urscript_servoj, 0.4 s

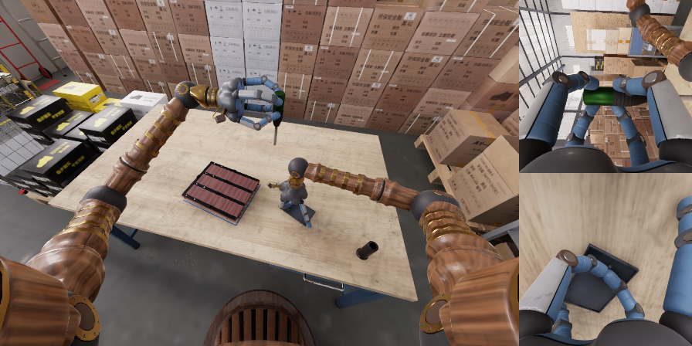R joints 47 62 -105 105 59 -84 119, 593 -152 6, 0 0 -100, 57 -82 0, 0, tips 0 -8 162, 134 0 167, 0 8 161, -136 0 166. L joints 40 57 -62 103 129 -60 -7, 636 -53 530, -17 -98 -1, -72 13 -68, 38, tips 0 30 176, 30 2 177, -1 -28 176, -28 -2 176. Torso joints 356. Base. Head 0 50. Camera 115 0 835, 64 0 -77, 0 -100 0
servoj([0.8241, 1.0878, -1.8389, 1.8382, 1.0286, -1.4672, 2.0783]) # right
rq_move(255) # right
set_thumb([0.000, -0.008, 0.162]) # right
set_index([0.134, 0.000, 0.167]) # right
set_middle([0.000, 0.008, 0.161]) # right
set_ring([-0.136, 0.000, 0.166]) # right
servoj([0.7063, 0.9986, -1.0837, 1.8001, 2.2457, -1.0453, -0.1236]) # left
rq_move(205) # left
set_thumb([0.000, 0.030, 0.176]) # left
set_index([0.030, 0.002, 0.177]) # left
set_middle([-0.001, -0.028, 0.176]) # left
set_ring([-0.028, -0.002, 0.176]) # left
set_torso([0.356])
set_base([0.000, 0.000, 0.0000])
set_head([0.0006, 0.8736])

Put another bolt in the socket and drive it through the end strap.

servoj([0.8204, 1.0939, -1.8465, 1.8331, 1.0308, -1.4560, 2.0811]) # right
set_thumb([0.000, -0.010, 0.162]) # right
set_middle([0.000, 0.010, 0.162]) # right
set_ring([-0.137, 0.000, 0.166]) # right
servoj([0.7052, 0.9992, -1.0823, 1.7993, 2.2480, -1.0455, -0.1233]) # left
rq_move(224) # left
set_thumb([-0.003, 0.009, 0.165]) # left
set_index([0.000, -0.018, 0.158]) # left
set_middle([0.018, 0.003, 0.156]) # left
set_ring([0.002, 0.017, 0.157]) # left
set_base([0.000, 0.000, -0.0004])
set_head([-0.0022, 0.8755])
